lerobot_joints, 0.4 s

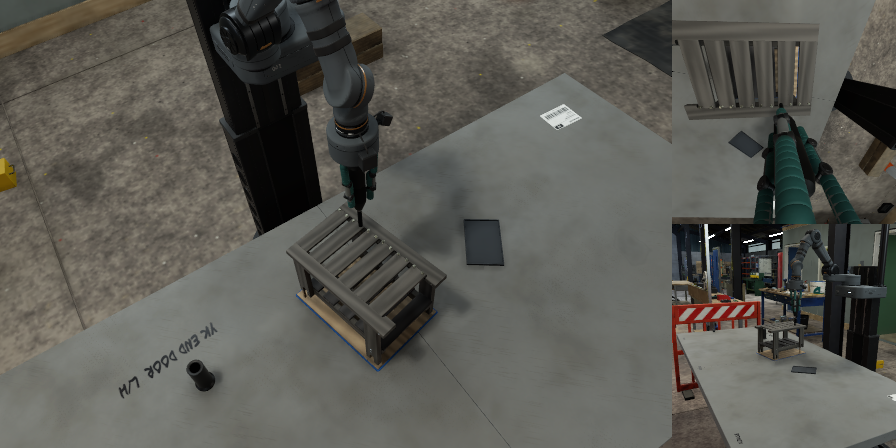R joints 30 -38 32 121 -8 31 36, 511 -34 326, 0 0 -100, -59 -81 0, 37. Torso joints 971. Base. Camera 1176 -417 1242, -54 26 -80, 53 84 -8
{"j1.pos": 30.1, "j2.pos": -37.9, "j3.pos": 31.9, "j4.pos": 121.2, "j5.pos": -7.6, "j6.pos": 30.9, "j7.pos": 35.6, "grip.pos": 29, "t1.pos": 970.9, "forward.pos": 0.0, "left.pos": 0.0, "turn_left.pos": 0.0}

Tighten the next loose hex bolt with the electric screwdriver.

{"j1.pos": 30.1, "j2.pos": -37.8, "j3.pos": 32.8, "j4.pos": 121.1, "j5.pos": -7.3, "j6.pos": 30.3, "j7.pos": 35.6, "grip.pos": 16, "t1.pos": 970.8, "forward.pos": 0.0, "left.pos": -0.2, "turn_left.pos": 0.0}
